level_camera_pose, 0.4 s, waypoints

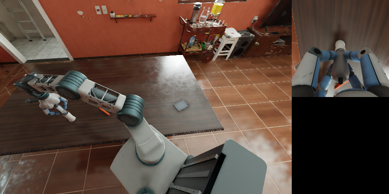R -580 649 379, -1 100 2, 54 -1 84, 27, tips 0 -24 156, 23 0 156, 0 22 156, -23 0 156. Base. Head -48 53. Camera 795, 0 80 60, 100 0 0
R355662345499600502554499584027t500500500i500500500m500500500r500500500 B500500500 E500500

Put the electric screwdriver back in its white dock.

R355663345499600502554499584012t499516492i473504484m497474483r528504482
